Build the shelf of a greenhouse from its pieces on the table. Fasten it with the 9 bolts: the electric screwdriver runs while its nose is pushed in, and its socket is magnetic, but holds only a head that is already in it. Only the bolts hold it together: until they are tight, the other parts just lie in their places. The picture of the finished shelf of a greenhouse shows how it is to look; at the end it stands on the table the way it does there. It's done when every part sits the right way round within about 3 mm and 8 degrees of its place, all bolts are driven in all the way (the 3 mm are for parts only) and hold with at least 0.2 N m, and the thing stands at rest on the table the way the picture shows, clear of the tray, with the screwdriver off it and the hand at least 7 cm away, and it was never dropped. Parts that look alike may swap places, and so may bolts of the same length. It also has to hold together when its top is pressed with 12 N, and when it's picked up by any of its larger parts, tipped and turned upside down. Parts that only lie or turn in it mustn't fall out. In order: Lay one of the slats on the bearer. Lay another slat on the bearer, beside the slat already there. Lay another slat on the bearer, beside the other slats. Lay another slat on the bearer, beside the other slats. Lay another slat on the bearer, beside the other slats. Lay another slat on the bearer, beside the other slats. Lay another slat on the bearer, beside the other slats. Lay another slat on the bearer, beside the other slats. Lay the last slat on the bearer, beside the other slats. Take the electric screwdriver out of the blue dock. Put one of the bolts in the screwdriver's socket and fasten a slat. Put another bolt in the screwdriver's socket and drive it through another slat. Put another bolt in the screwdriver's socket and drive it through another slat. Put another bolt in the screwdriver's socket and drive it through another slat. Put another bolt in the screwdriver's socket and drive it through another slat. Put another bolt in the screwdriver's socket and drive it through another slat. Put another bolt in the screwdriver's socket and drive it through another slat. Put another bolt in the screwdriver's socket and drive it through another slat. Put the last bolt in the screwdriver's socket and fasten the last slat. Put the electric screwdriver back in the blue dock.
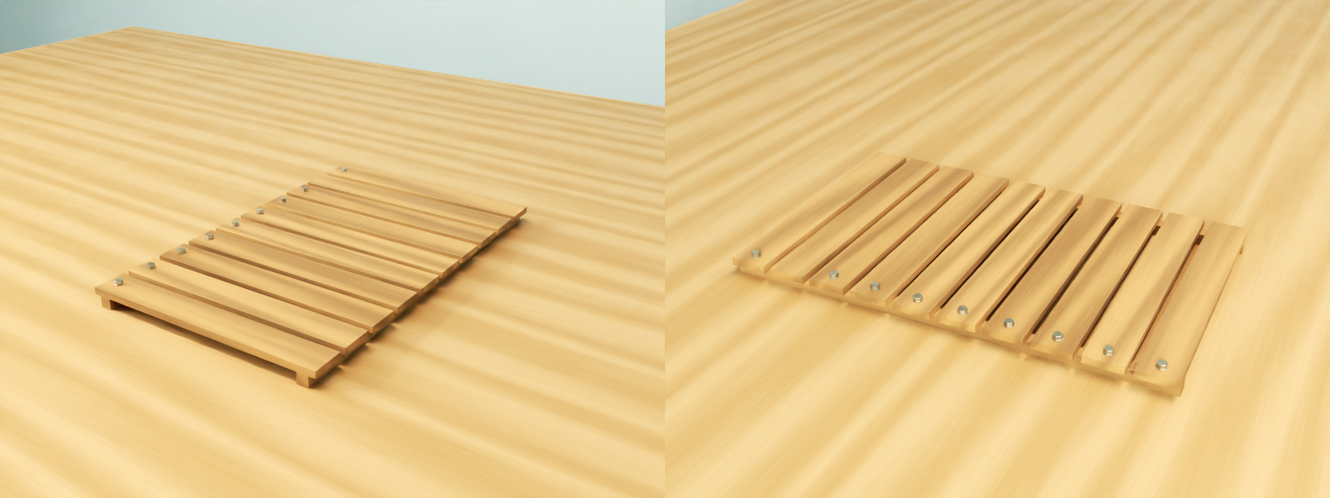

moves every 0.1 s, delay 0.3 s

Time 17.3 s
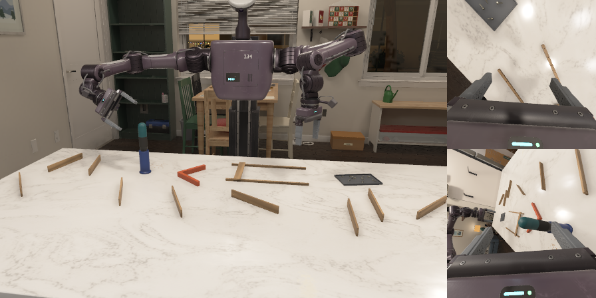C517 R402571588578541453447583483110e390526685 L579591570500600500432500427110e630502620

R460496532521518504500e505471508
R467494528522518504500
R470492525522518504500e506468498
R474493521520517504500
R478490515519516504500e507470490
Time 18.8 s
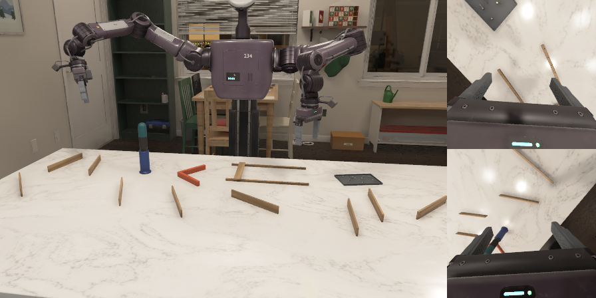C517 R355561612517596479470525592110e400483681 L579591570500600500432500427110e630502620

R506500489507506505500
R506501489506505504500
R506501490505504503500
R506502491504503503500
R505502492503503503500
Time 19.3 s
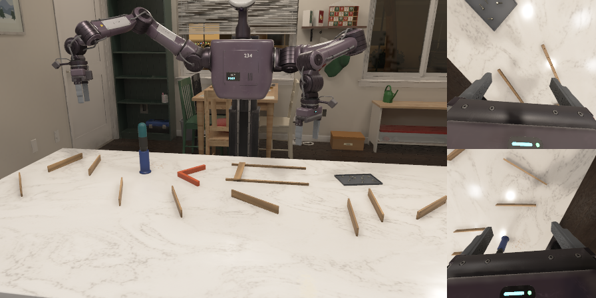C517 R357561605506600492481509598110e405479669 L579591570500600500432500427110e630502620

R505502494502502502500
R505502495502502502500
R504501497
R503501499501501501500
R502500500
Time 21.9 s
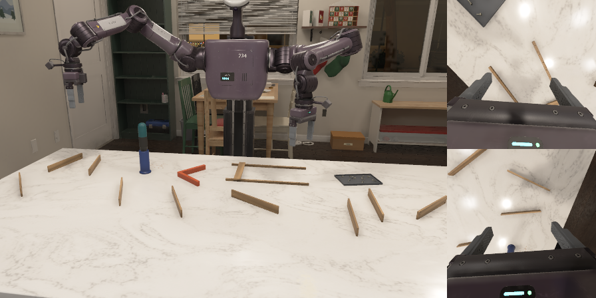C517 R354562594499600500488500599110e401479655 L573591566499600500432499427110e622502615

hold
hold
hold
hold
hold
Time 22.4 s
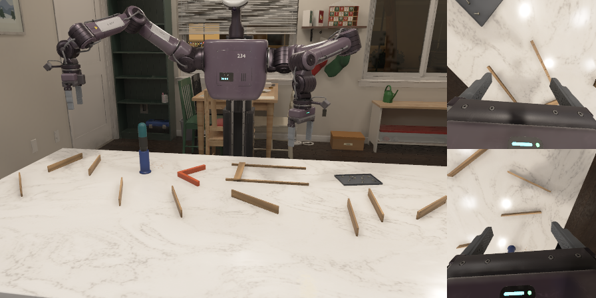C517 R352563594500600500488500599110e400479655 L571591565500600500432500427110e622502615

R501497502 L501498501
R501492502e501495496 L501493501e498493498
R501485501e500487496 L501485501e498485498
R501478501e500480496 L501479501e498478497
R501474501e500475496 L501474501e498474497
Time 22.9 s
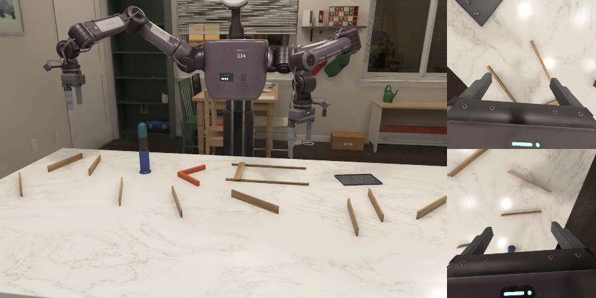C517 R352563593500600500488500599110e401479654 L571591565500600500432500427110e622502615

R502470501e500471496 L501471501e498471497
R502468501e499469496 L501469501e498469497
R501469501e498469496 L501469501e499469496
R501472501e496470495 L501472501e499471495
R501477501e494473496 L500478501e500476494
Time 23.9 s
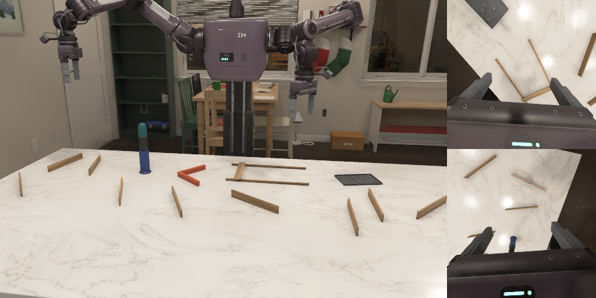C517 R353538593500600500488500599110e402454655 L571566565500600500432500427110e622476615

hold
R501498502
hold
hold
L501500501
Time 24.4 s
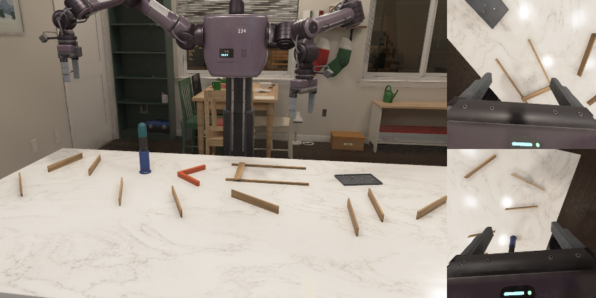C517 R353537593500600500488500599110e401452654 L571565565500600500432500427110e622475615

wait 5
R500498502
R498498504499501500500
R497497506
R495496509498502500500
R493495511497503500500
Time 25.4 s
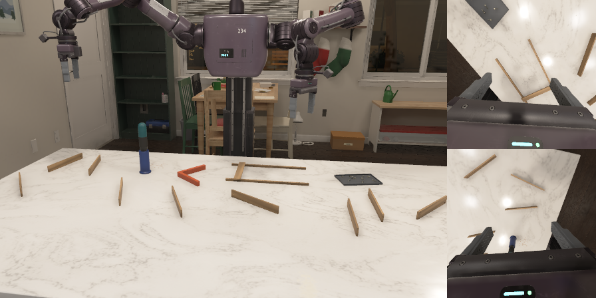C517 R352537594500600500488500599110e401452655 L571565565500600500432500427110e622475615

R491495513496503500500
R490496514496503500500
R490497516496504499500
R490498517496504499500
R490499518495504499500
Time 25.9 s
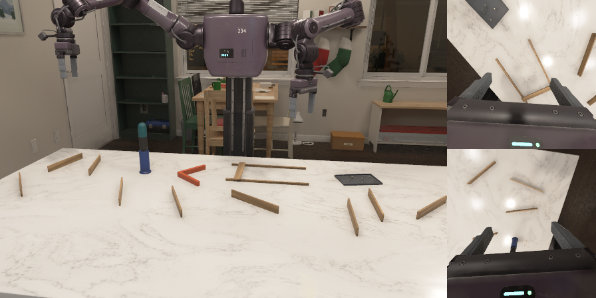C517 R348535598500600495492505600110e398452660 L571565565500600500432500427110e622475615

R490501519494504498500
R491504519494504497500
R494507518494504497500e494508520
R496510515493504497500
R499513513493504496500
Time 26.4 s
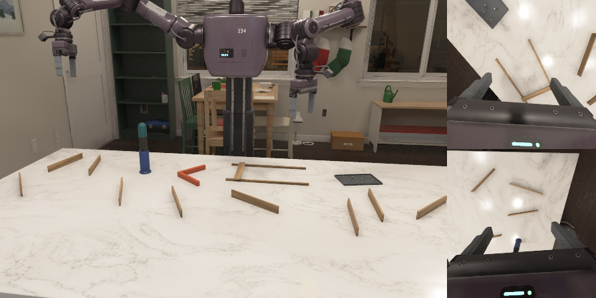C517 R341535607503599485500515599110e394455672 L571565565500600500432500427110e622475615

R502516510493503495500
R506519505493502495500
R510521500493501495500
R514522495492500494500e491527514
R518522489492499494500e491531511
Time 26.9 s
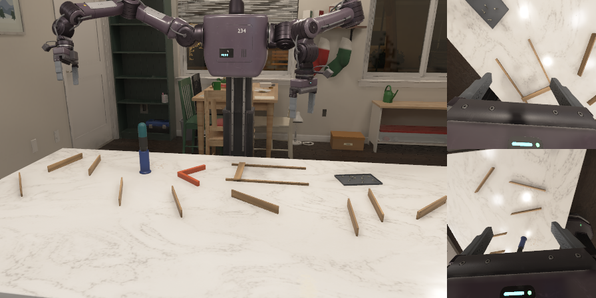C517 R339543614510596472509527596110e390463684 L571565565500600500432500427110e622475615

R523522482492497494500e492531506
R527520476492496494500e493531501
R530517472492495494500e494531497
R534516469493495494500e494530493
R536514469494495495500
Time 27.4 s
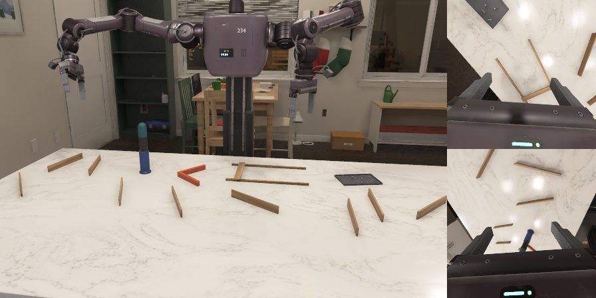C517 R348556608522589459511540591110e385477692 L571565565500600500432500427110e622475615

R536512470496495495500e496524486
R536513475499496495500
R534512479502498496500e497521482
R531512485505499496500e498514481
R529513490508500497500e499511480
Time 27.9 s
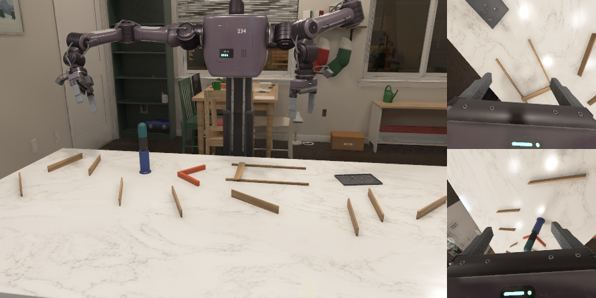C517 R367564591535581453507547588110e383491688 L571565565500600500432500427110e622476615

R527511493509500499500
R524509496510500500500e500505479
R521507498510500501500e500500479 Le498502499
R517504498510500502500
R515501499510500504500e501496478
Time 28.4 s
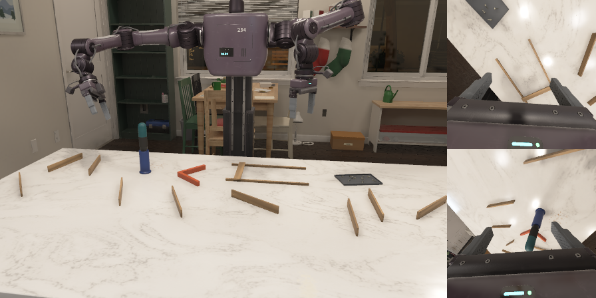C517 R383572584540585465508535593110e382499679 L571565565500600500432500427110e622475615

R511499499509500505500e502490480 Le498499498
R507499501508500506500
R503495501508501507500e502492483
R501494502508501507500
R498493503507501508500e503487484
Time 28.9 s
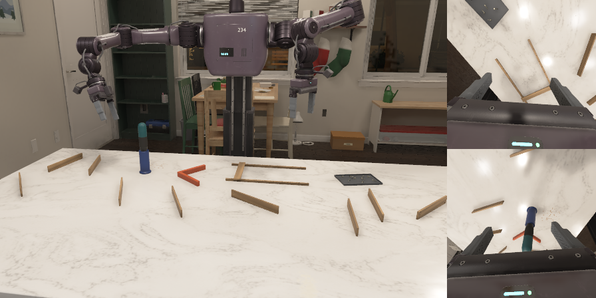C517 R390574583534592480507519598110e383496669 L571565565500600500432500427110e622475615

R496493504506502508500
R494491503505502508500e503486488
R493491504505502508500 Le498503499
R492489504504502508500e504487490
R492490505504502507500
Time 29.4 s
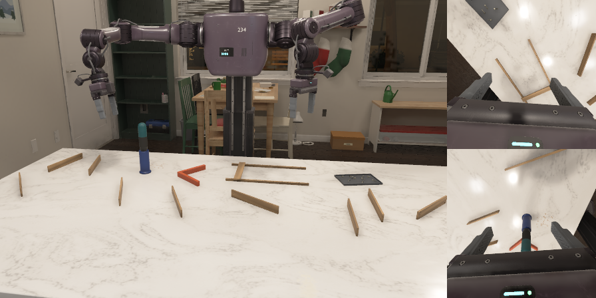C517 R389571584520598491508507599110e384491663 L571565565500600500432500427110e622475615

R492488503503502506500e504486492
R493493505503502505500
R493492504502501505500e503491494
R494493504502501504500
R496494502501501503500
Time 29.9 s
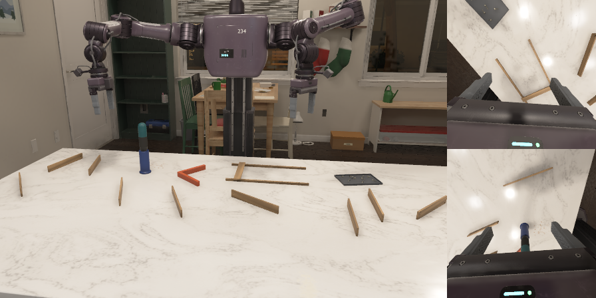C517 R384566585506600498511501599110e385485660 L571565565500600500432500427110e622475615

R498496502500501502500
hold
R500499502500500501500
hold
hold
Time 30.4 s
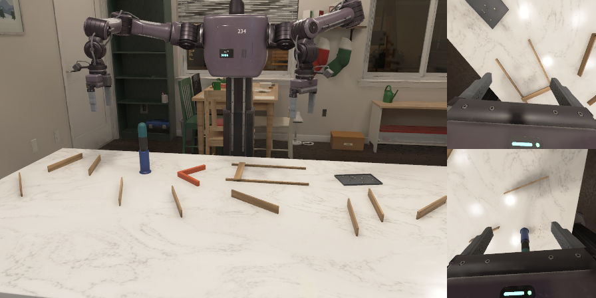C517 R381563586501600500513500599110e386483659 L571565565500600500432500427110e622475615

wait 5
B501499502
B504494511
B509485527
B515477544
B519470556
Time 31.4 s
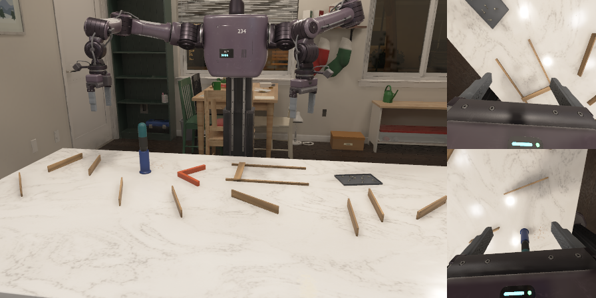C517 R381563586500600500513500599110e386483659 L571565565500600500432500427110e622475615

B522466563
B523465566
B523467565
B520470558
B516476546
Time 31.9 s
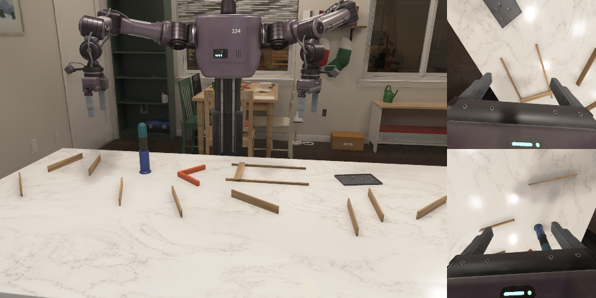C517 R387563557500600500496500600110e379482630 L578565569500600500446500416110e619475627

B510484531
B505493515
hold
hold
hold
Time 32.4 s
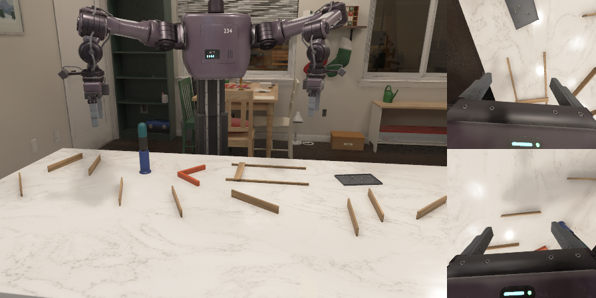C517 R399564526500600500476500597110e378482596 L584565575500600500463500407110e614475641

hold
hold
hold
hold
hold
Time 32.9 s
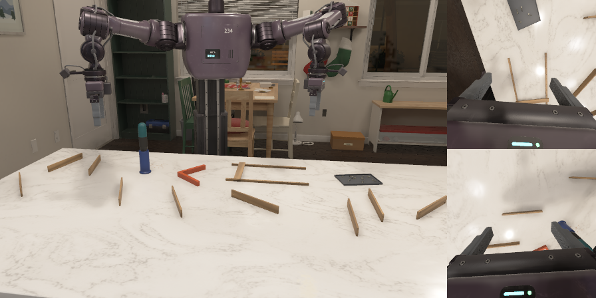C517 R400563526500600500476500597110e378483595 L585565576500600500464500407110e614475641

R501498502
hold
hold
hold
hold
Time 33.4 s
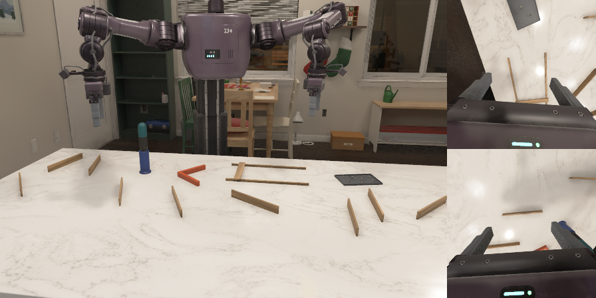C517 R400563526500600500476500597110e378483595 L585565576500600500464500407110e614475641

hold
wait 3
R500501501500500500467
R500506502
R500513502500500500460
R500522502500500500460
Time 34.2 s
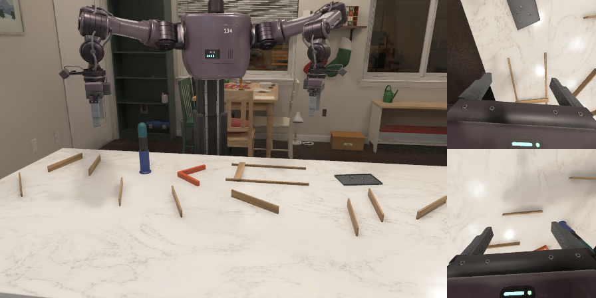C517 R400563526500600500476500597110e378483595 L585565576500600500464500407110e614475641

R501529502500500500460
R501533502500500500460
R501535502499500500460
R501536501499500500460
R501536501500500500467
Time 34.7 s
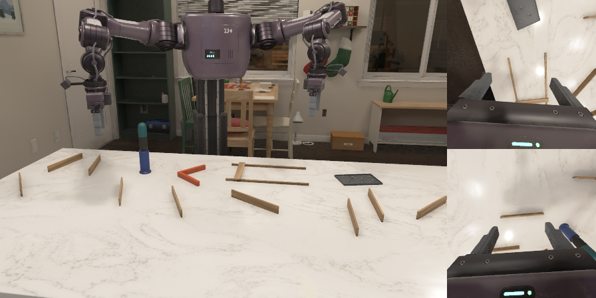C517 R400571526500600500476500597087e378485594 L585565576500600500464500407110e614475641

R502538500
R502540500
R502542501
R502540502
R502530502
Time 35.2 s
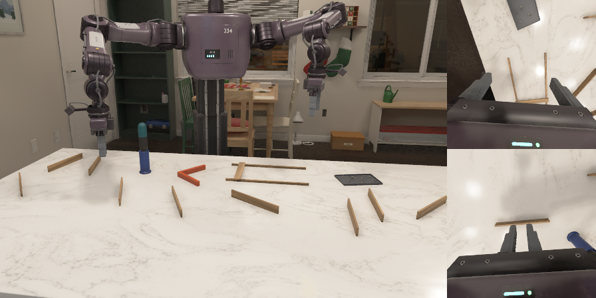C517 R400591526500600501476499597018e381492590 L585565576500600500464500407110e614475641

R501518502
R501508502
hold
hold
hold
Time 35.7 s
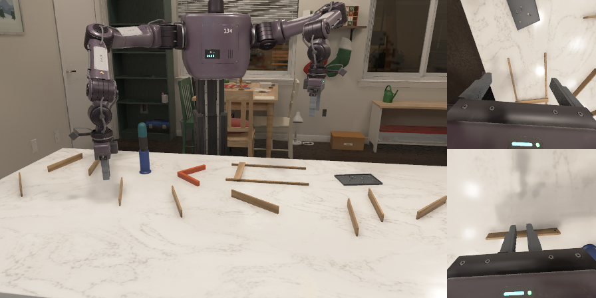C517 R401612526500600501476499597018e386499585 L585565575500600500464500407110e614475641

hold
hold
hold
hold
hold
hold
R500499501
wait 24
R501499502500506500500
R503500504500515500500
R506502506500526500500
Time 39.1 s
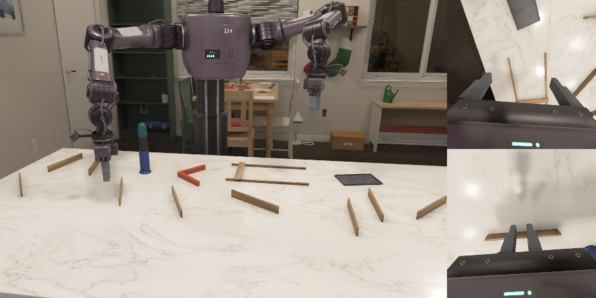C517 R401613526500600500476500597018e386499585 L585565576500600500464500407110e614475641

R508502508500535500500
R508502509500540500500
R509502509500541500500
R508503509500541500500e499504501
R508503509500541500500 Le499500497
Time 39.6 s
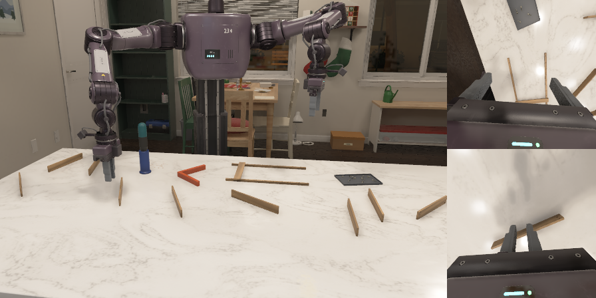C517 R404614529500600500520500598018e384501587 L585565576500600500464500407110e614475641

R509502509500541500500e499506502
R509503509500541500500
R507503509500535500500
R506500506500526500500
R503506505500515500500
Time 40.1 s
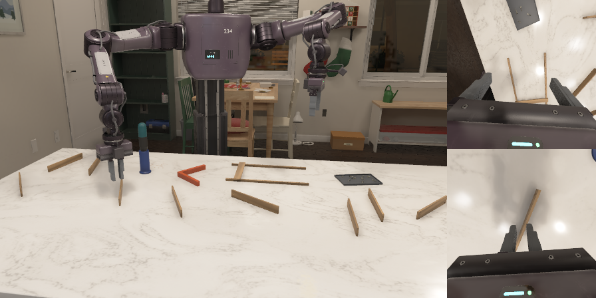C517 R408616533500600500583500555018e382504589 L585565576500600500464500407110e614476641

R501513502500506500500
R499514501
R498511500
R497507500
R494503500
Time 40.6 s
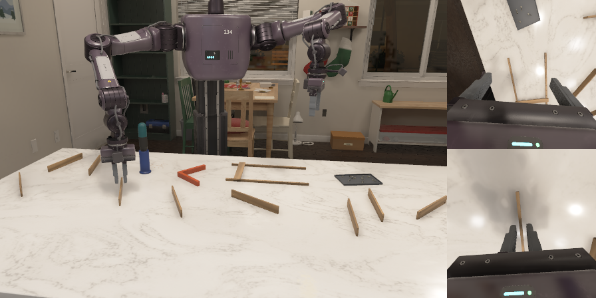C517 R410620535500600500597500524018e382507590 L585565576500600500464500407110e614476641

R493501501
R494500500499500500505
R496501500
R498503500500500500513
R500504501
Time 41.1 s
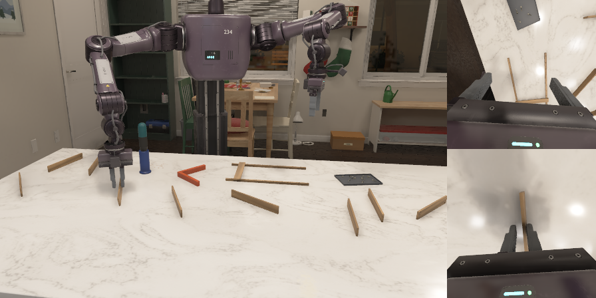C517 R408624535500600500597500524018e383509589 L585565576500600500464500407110e614476641

R501503501500500500514
R500503501
R499504501
R498504501
R499504501500500500495
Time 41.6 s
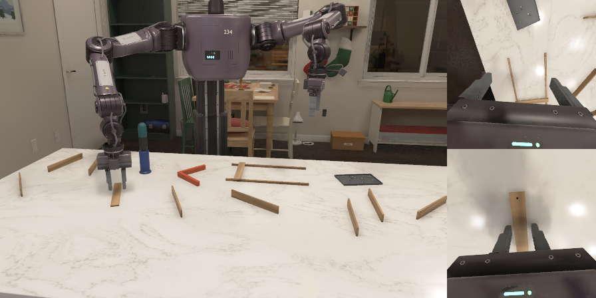C517 R407625535500600500597500524036e383510589 L585565575500600500464500407110e614476641

hold
hold
R501500501500500500505
R501500501500500500505
hold
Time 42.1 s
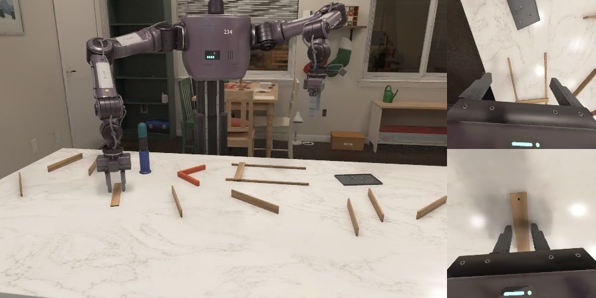C517 R406628534500600500597500524031e384511588 L585565576500600500464500407110e614476641

R501500501500500500495
hold
hold
hold
hold
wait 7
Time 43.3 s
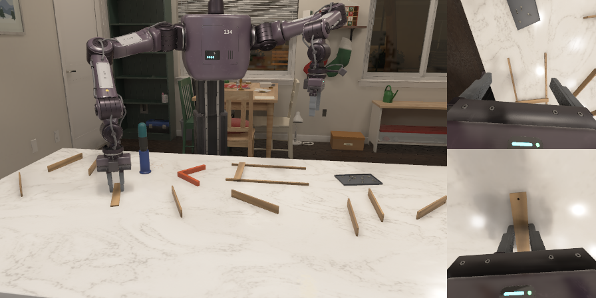C517 R406628534500600500597500524026e384511588 L585565576500600500464500407110e614476641

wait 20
R501497501
R501491501
R504483502500497500500
R510476505499492501500
R521475509499484502500
R533478513499474502500
R542485516499467502500
R546492518498464503500e510496488
